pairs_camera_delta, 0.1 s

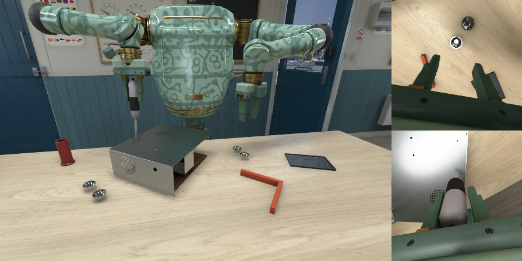R -210 -111 624, -1 96 26, -98 -6 20, 36. L 191 -52 668, -1 92 38, 81 -22 54, 54. Base. Camera 364, -1 -94 -35

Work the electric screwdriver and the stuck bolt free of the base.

R: position x=-1 y=+0 z=+2 rotation rx=-0.1 ry=-5.6 rz=-2.1 grip=-1 | base forward=+0 left=+0 turn_left=+0.0
